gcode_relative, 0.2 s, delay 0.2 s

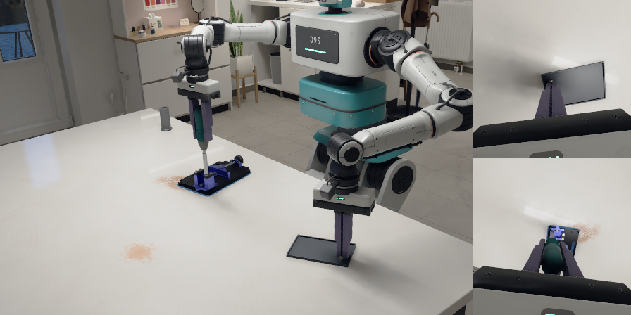R 540 -37 189, 0 0 -100, 26 -97 0, 35. L 453 466 17, 0 1 -100, 52 -85 -1, 3. Base. Camera 1173 1240 703, -46 -80 -38, -85 52 -6

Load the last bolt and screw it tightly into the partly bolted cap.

T1 G91 G1 X-0.1 Y-0.1 Z-3.1 A0.0 B0.0 C0.0 S25.2
T2 G91 G1 X-0.7 Y-27.9 Z14.7 A-5.6 B-1.3 C-8.2 S0.0
